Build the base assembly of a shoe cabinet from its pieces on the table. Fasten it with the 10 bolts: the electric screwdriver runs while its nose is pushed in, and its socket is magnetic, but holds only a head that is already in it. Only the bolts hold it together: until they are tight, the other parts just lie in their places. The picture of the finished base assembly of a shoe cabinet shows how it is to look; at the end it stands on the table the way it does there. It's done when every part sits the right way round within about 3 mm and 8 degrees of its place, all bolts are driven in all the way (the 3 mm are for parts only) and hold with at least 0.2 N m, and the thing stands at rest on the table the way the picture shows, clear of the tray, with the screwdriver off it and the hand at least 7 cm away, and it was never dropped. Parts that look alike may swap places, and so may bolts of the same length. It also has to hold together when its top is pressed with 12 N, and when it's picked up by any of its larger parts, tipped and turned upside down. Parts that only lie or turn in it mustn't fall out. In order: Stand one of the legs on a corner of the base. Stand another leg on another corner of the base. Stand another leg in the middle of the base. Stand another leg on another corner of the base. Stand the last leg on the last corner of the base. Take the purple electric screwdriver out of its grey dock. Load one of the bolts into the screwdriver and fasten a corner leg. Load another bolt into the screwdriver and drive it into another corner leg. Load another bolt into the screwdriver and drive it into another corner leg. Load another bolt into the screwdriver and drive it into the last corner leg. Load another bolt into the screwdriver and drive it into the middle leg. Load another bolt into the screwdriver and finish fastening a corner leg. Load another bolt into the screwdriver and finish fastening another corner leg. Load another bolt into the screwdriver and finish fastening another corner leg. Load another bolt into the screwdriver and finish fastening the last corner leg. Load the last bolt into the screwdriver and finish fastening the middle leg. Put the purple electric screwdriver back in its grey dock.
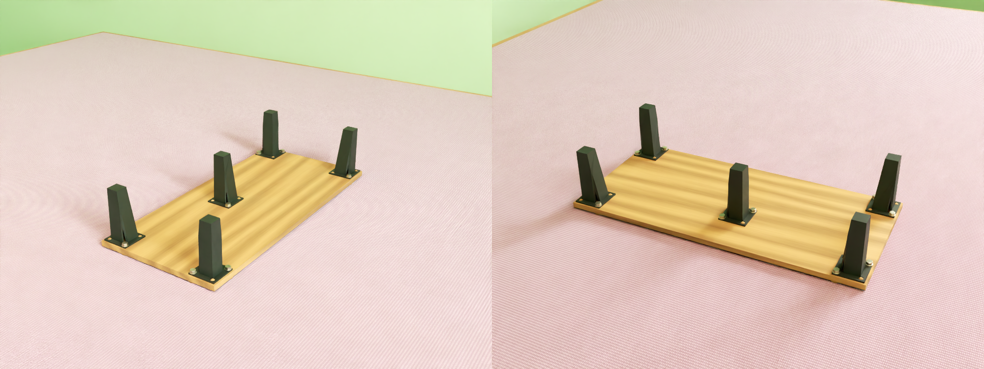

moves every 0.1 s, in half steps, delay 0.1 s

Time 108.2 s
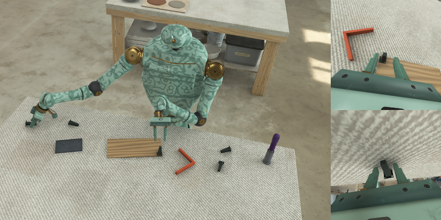C540 R324860623447585497511503401042e416817666 L515838582503568427401494490042e574839633

hold
R500498500500500500460
R500498502500500500460
R500498502500500500476
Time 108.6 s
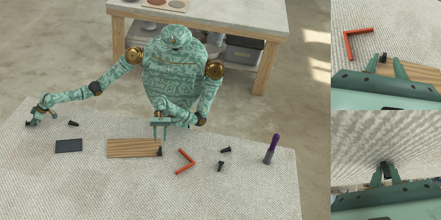C540 R324860623447585497511503401015e416817666 L515838582503568427401494490042e574839633

hold
R502498500
hold
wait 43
R500494500 L500496498497498505500
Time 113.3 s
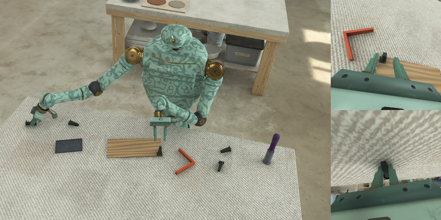C540 R324860623447585497511503401015e416817666 L515838582503568427401494490042e574839633

R500484500 L500492492492496510500
R500464500 L501482485484492521500
R500444500 L500468478477488537500
R500426500 L500456469469490549500e552486451
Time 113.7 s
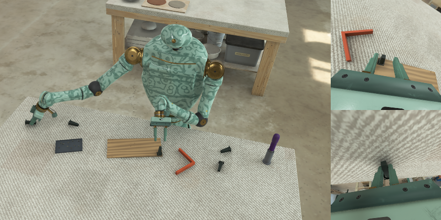C540 R324855623447585497511503401015e415816665 L515835579499561421403482487042e579838629

R500412500502498500500 L499446464462492556500
R506414499504490501500 L499440464461500560500
R515426501511478504500 L498434468461510560500
R527446503518464509500 L497432476461522554500
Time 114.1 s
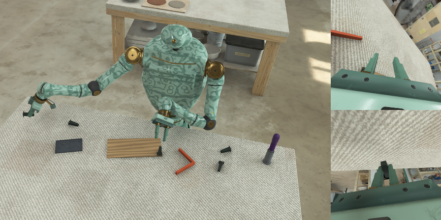C540 R325840623447585496514504401015e414814662 L515825572484538409417445492042e589835620

R539466501527448511500 L497430486462532548500
R547480499533438512500e511530545 L499432496463542542500
R551488499535432514500 L499434504466550535500
R551490499538430515500 L502442512470556522500e600410461
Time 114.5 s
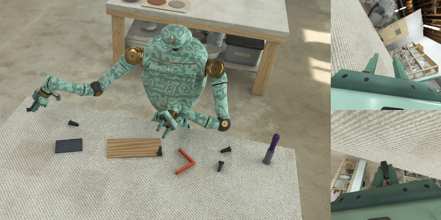C540 R333831624442581491546524415015e416819668 L515811569456501410445421526042e608824609

R551492499538428515500 L507452517472560512500
R549490499539428515500 L514466522477564498500
R549490499539430515500 L521480526483564483500
R549490499542430516500 L529496525486560470500
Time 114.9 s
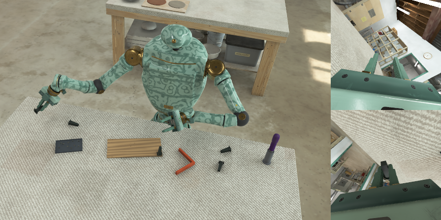C540 R343829624439578483576550458015e417823680 L516801572424480438472425559042e629805603

R549492499542430516500 L536512520491556461500
R543494500537438513500 L541522511496542458500e558432526
R535496500528450509500 L541526502501526461500
R527498501524458508500 L536524497502518465500e531500533
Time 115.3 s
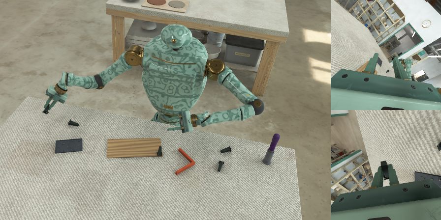C540 R353827624440576476576564513015e416821690 L524802576404499473480435573042e645787608

R525496501524458510500 L540524494503514463500e523520536
R533494500530450510500 L557530489506512456500
R541494500539438513500 L576540481510506445500
R543494502541432513500 L587540473512498443500
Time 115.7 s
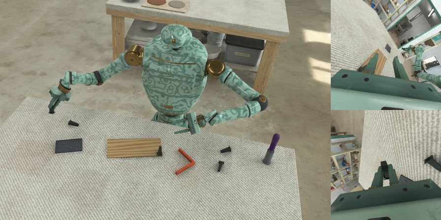C540 R360825624444578471556561556015e412816698 L536809574407532485468441574042e652784615

R543494502541430511500e482472522 L592538468513488442500
R543494502541430511500 L595532466514480446500
R543492500541430511500 L599528465513474449500
R543492502540432509500e479462506 L601522464513468453500
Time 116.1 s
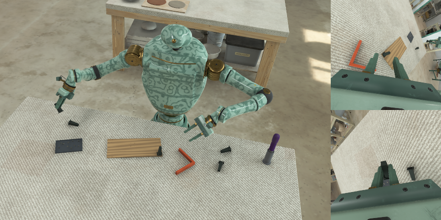C540 R368824624453582469511541591015e408809702 L556817568429568481439453563042e656776618

R544492504540432509500 L602518466512464457500
R544494504540430507500 L603512466511458459500
R542494504542430504500e477458496 L606506468511454461500
R542494504541430502500 L606502470510450466500
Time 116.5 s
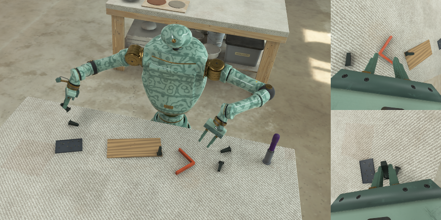C540 R377822625463589473461511591015e404801703 L578820560460587472412472538042e657772620

R542494504539430501500 L603502472509446470500
R544492506538428499500 L596500478507448474500
R544492506538430497500 L580498483504454479500
R538492505534438498500e480448481 L557498489503466483500
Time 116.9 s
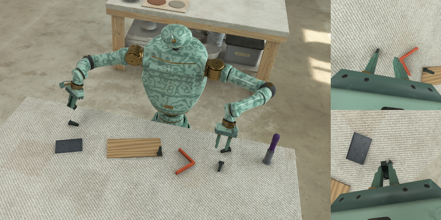C540 R385821625472594482424490564015e400793701 L596820555486594468401487505042e658770621

R529494505528448497500 L533498494502480489500e497492494
R519496503520464496500 L514498497501492496500
R511496504512478498500 L504498499
R507498503506490499500
